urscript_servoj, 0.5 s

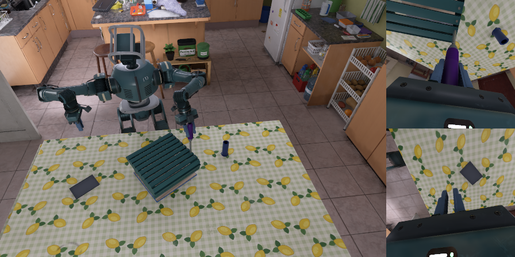R joints 134 67 -107 102 -68 110 -43, 390 -351 351, 0 0 -100, 99 -17 0, 14. L joints 110 27 -90 67 -96 93 -124, 621 199 344, 36 11 -93, -30 95 -1, 31. Torso joints 343. Base. Camera 1519 -70 1283, -69 22 -70, 32 95 -2
servoj([2.3391, 1.1651, -1.8611, 1.7883, -1.1831, 1.9134, -0.7538]) # right
rq_move(223) # right
servoj([1.9164, 0.4774, -1.5700, 1.1717, -1.6702, 1.6250, -2.1614]) # left
rq_move(184) # left
set_torso([0.343])
set_base([0.000, 0.000, 0.0000])

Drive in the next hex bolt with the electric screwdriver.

servoj([2.3394, 1.1659, -1.8609, 1.7892, -1.1832, 1.9136, -0.7537]) # right
servoj([1.9181, 0.4749, -1.5690, 1.1659, -1.6679, 1.6284, -2.1659]) # left
rq_move(253) # left
